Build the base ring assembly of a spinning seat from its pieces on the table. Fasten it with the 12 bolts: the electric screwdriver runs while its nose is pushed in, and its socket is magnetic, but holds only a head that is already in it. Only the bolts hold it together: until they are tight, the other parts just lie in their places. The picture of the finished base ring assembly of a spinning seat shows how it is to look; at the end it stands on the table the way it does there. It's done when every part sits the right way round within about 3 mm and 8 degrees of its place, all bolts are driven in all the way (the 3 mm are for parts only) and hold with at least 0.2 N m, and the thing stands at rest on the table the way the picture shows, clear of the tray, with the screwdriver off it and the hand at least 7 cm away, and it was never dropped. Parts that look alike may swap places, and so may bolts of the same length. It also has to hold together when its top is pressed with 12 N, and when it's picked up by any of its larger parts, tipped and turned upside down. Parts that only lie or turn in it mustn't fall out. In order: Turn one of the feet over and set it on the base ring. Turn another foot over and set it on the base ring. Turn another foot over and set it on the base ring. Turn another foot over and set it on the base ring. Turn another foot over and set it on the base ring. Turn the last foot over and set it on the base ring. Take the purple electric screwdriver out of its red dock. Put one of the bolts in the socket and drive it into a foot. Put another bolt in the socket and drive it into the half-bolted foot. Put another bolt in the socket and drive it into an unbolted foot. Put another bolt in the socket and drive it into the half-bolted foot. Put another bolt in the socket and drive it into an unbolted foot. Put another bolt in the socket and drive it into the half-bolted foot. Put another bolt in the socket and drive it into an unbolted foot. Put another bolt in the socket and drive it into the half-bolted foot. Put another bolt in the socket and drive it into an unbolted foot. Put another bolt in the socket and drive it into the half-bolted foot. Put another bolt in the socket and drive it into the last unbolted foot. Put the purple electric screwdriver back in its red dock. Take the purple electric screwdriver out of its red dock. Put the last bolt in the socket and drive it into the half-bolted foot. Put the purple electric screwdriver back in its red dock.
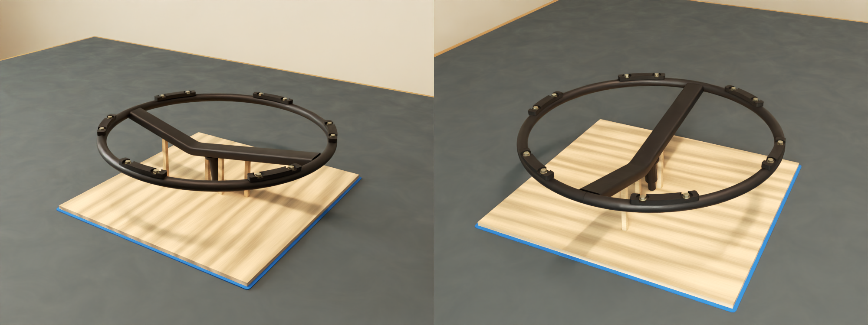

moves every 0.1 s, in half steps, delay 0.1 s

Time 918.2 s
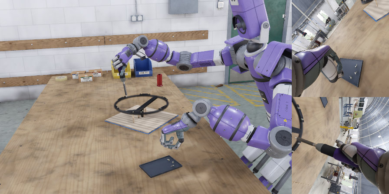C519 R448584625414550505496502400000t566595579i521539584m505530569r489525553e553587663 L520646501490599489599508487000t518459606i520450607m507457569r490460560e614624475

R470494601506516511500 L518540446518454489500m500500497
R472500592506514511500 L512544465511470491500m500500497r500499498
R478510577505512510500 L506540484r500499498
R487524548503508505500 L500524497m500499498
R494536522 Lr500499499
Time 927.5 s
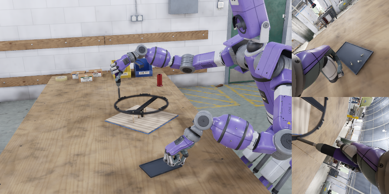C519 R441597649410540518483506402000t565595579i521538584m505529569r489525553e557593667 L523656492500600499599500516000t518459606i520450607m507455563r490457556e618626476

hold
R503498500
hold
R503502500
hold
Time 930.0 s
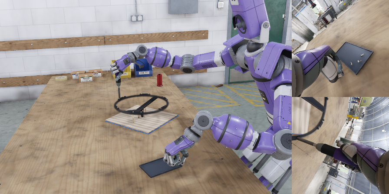C519 R441597650410540518483506402000t565595579i521538584m505529568r489525553e558593668 L523656492500600499599501516000t518459606i520450607m507455563r490457556e618626476

R500502500
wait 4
R500500500
R502496501
R500494500
hold
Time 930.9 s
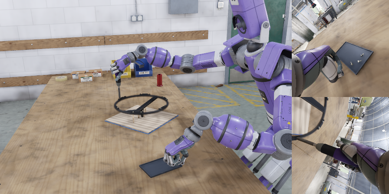C519 R441597650410540518483507402000t565595579i521538584m505529568r489525553e558593668 L523656492500600499599500516000t518459606i520450607m507455563r490457556e618626476

hold
hold
R501498498
R501502498
R500502500
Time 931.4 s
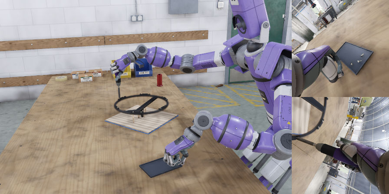C519 R441597650410540518483506402000t565595579i521538584m505529568r489525553e558593668 L523656492500600499599501516000t518459606i520450607m507455563r490457556e618626476

R500502500
R500502500
hold
Ri500499493
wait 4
R500502500
R497504500
R496508502
R496512502
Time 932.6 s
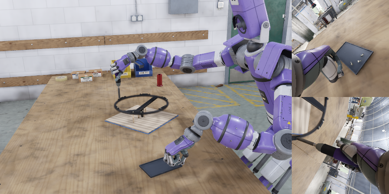C519 R441597650410540518483506402000t565595579i521538584m505529568r488525553e557593667 L524656492500600499599501516000t518459606i520450607m507455563r490457556e618626476

R496512502
hold
hold
hold
R500508500
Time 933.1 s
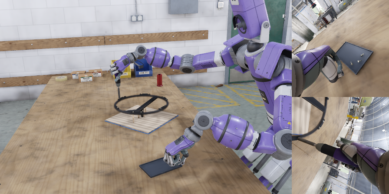C519 R441598650411541518483506402000t565596579i521538584m505529568r488525553e557593667 L524656492500600499599501516000t518459606i520450607m507455563r490457556e618626476

hold
hold
hold
hold
R499510502
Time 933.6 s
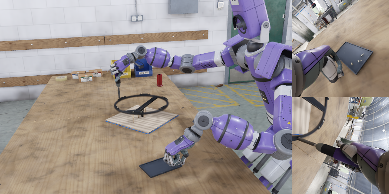C519 R441598650410541518483506402000t565596579i521538584m505529568r488525553e557593667 L524656492500600499599501516000t518459606i520450607m507455563r490457556e618626476

hold
R499510502
hold
hold
hold
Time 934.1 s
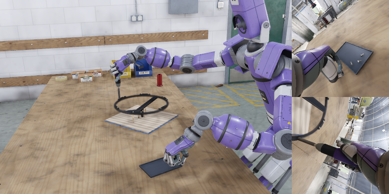C519 R441598650410541518483506402000t565596579i521538584m505529568r488525553e557593667 L524656492500600499599501516000t518459606i520450607m507455563r490457556e618626476

hold
hold
hold
hold
hold
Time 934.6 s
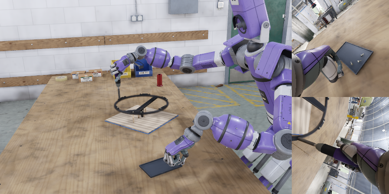C519 R441599650410541518483506402000t565596579i521538584m505529568r488525553e557593667 L524656492500600499599501516000t518459606i520450607m507455563r490457556e618626476

R499510502
hold
hold
hold
hold
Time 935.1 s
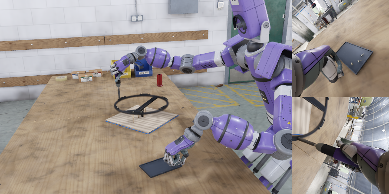C519 R441599650410541518483506402000t565596579i521538584m505529568r488525553e557593667 L524656492500600499599501516000t518459606i520450607m507455563r490457556e618626476

hold
hold
R498508499
hold
R500508500
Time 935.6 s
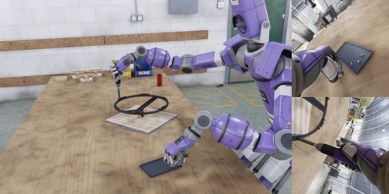C519 R441599650410541518483506402000t565596579i521538584m505529568r488525553e557593667 L524656492500600499599501516000t518459606i520450607m507455563r490457556e618626476

hold
hold
R499510502
hold
R499508502
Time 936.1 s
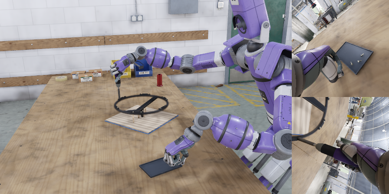C519 R441599650410541518483506402000t565596579i521538584m505529568r488525553e557593667 L524656492500600499599501516000t518459606i520450607m507455563r490457556e618626476

R499508502
hold
hold
hold
hold
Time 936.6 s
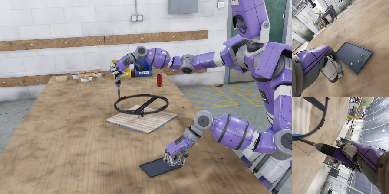C519 R441599650410541518484506402000t566595579i521539584m505529568r488526554e557593667 L524656492500600499599501516000t518459606i520450607m507455563r490457556e618626476

R499510502
hold
hold
hold
R497510500
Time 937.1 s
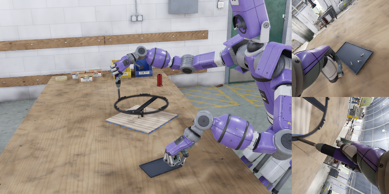C519 R441599650410541518483506402000t565595579i521538584m505529568r488525553e557593667 L524656492500600499599501516000t518459606i520450607m507455563r490457556e618626476

hold
hold
hold
hold
hold
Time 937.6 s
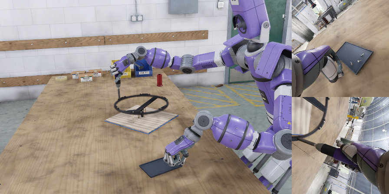C519 R441599650410541518483506402000t565595579i521538584m505529568r488525553e557593666 L524656492500600499599501516000t518459606i520450607m507455563r490457556e618626476

hold
hold
hold
hold
hold
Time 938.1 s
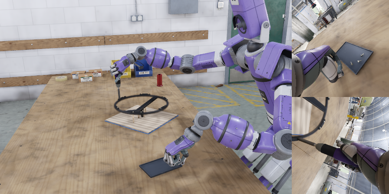C519 R441599650410541518483506402000t565595579i521538584m505529568r488525553e557593666 L524656492500600499599501516000t518459606i520450607m507455563r490457556e618626476

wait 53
R499508502
R499506502 L498504509
R499502502 L497510521
R499498502e503498505 L496514529
R500496500 L497518527503500500500
R500492500 L498520520
R499486502 L501522508
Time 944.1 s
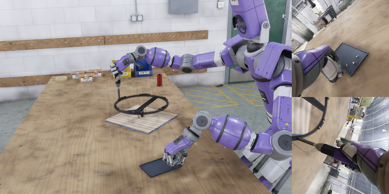C519 R441598650411541518483506402000t565595579i521538584m505529568r488525553e557592667 L523659498500600500599500516000t518459606i520450607m507455563r490457556e617629479

R500472503 L500516506
R500454503 L501510511
R500458503 L500506516
R499466502 L501504517
R500480500 L501502517
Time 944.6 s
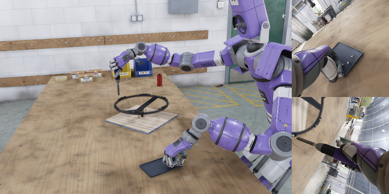C519 R440591650410540518483506402000t565595579i521538584m505529568r489525553e556589667 L523662500500600500599500516000t518459606i520450607m507455563r490457556e617631481

L500502518
L498496514
L498490509
L498480499
L501474487
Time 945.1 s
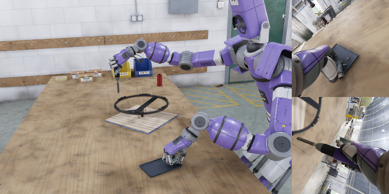C519 R440589650410540518483506402000t565595579i521538584m505529568r489525553e555588667 L523661504500600500599500516000t518459606i520450607m507455563r490457556e616631482

L501470477
L503472476
L503480481
hold
hold
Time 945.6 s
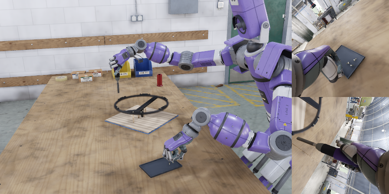C519 R440589650410540518483506402000t565595579i521538584m505529568r489525553e556588667 L523655499500600500599500516000t518459606i520450607m507455563r490457556e616629479

hold
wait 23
L499502502503502500500t501490494i501508494m500500502r500500501
L497504503508506499500t501498497i500500498m500501505r500501505
L492508506521514500500t500504500i499493500m500502510r500500507
L489512509533524499500t500506501i499491501m500501509r500502508
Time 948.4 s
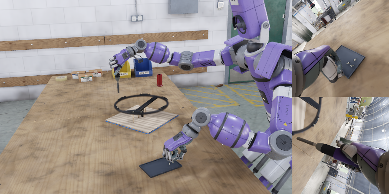C519 R440589650410540518483506402000t565595579i521538584m505529568r489525553e555588667 L522656500500600505599499513000t518460605i520449607m507456566r490458559e616628479

L485514511541528499500i499493501r500502506
L482516514544530501500m500500503
L484516512538526502500i499499500
L488516511530520502500
L493516505518512500500
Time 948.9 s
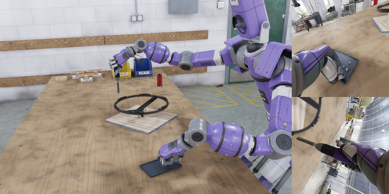C519 R440589650410540518483506402000t565595579i521538584m505529568r489525553e556588667 L519660504505593537599499489001t518465607i518441608m507457575r490460566e613628480

L499518502
L501512498
hold
hold
L500500500
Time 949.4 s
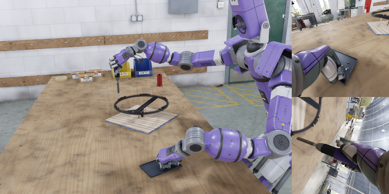C519 R440589650410540518483506402000t565595579i521538584m505529568r489525553e556588667 L518662505507591541599499485002t518465607i518441608m507457575r490460566e612628480

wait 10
L500502500
hold
L502502501
L502504501
hold
L500500500t500501500
hold
hold
hold
hold
hold
hold
hold
L500502500
hold
Lt500496500i501503500
Li501504500
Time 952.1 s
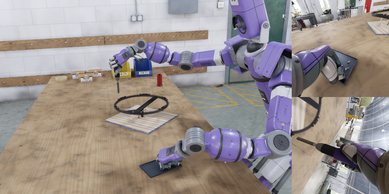C519 R440589650410540518483506402000t565595579i521538584m505529568r489525553e556588667 L518663505507591541599500485002t518466606i518441607m507457575r490460566e612628481

Li500504500
L500502500t499498500i500504500
Li500504500
Lt499498500i500504500
Lt499497500
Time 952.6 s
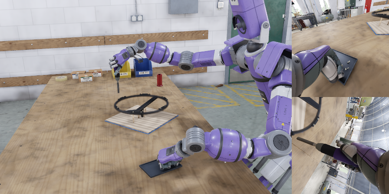C519 R440589650410540518483506402000t565595579i521538584m505529568r489525553e556588667 L518663505507591541599499485000t518461606i519447608m507457575r490460566e612628481

Lt500497500i500502500
Lt500500499m500500499
Lt501496497i501505497m500500498r500500498
Lt501491495i502509494m500500497r500500497
Lt501488493i502511493m500500497r500500497
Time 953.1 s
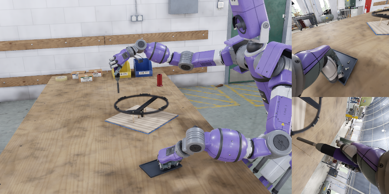C519 R440589650410540518483506402000t565595579i521538584m505529568r489525553e556588667 L518663505507591541599500485000t518461606i519448608m507457573r490460565e612628481

Lm500500497r500500497
Lm500500497r500500497
Lm500500497r500500497
Li502511492m500500497r500499497
Lt502488493m500500497r500499497
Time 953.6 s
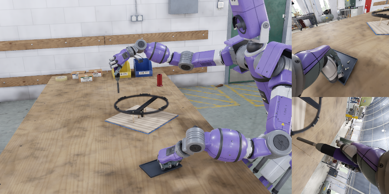C519 R440589650410540518483506402000t565595579i521538584m505529568r489525553e556588667 L518663505507591541599499485000t517460606i520448608m507457568r490460560e612628481

Lm500500497r500499497
Lm500500497
L500500500m500499498r500499498
L501494498m500499498
L501490498r500498499
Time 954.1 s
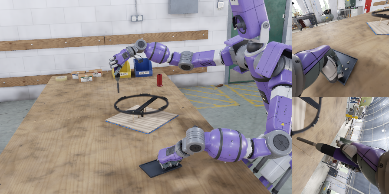C519 R440589650410540518483506402000t565595579i521538584m505529568r489525553e556588667 L518662505507591541599499485000t517460606i519448608m507456564r490458556e612628481

L500486500m500499499
L499484502
L500484500
L501490498
hold
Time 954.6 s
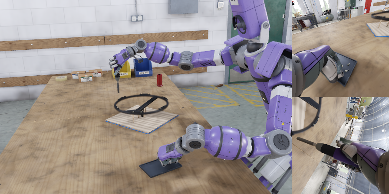C519 R440589650410540518483506402000t565595579i521538584m505529568r489525553e556588667 L518659505507591541599499485000t517460606i519448608m507455563r490457556e612627480

L500498500
hold
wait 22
R501498498
R504496490500498497500 L500490500
R510494477 L500478500503500500500
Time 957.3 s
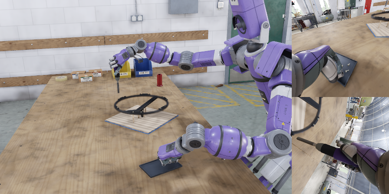C519 R440589650410540518483506402000t565595579i521538584m505529568r489525553e556588667 L518659505507591541599499485000t517460606i519448608m507455563r490457556e612627480

R518490452497494495500 L509460505516500500500
R527492430497492492500 L520446510533500499500
R533488411495490490500 L528448517552500498500
R535488403494488489500 L531456522564502497500t503488493
R532486397494488489500 L530462524568502496500
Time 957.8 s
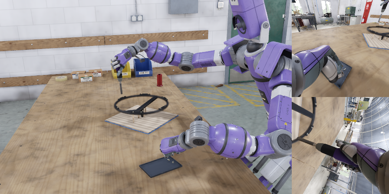C519 R446587634411545511490504401000t565595579i521538584m505529568r489525553e555590666 L522647508507576564599503485000t517460606i519448608m507455563r490457556e615629480

R531488395495488488500 L526462522569502494500
R531486395495488488500 L521464521567506490500
R534486397495488488500 L517464523564510485500
R534486397494486489500e483494471 L507462525562512478500
R535488400494486489500 L499462526561516473500
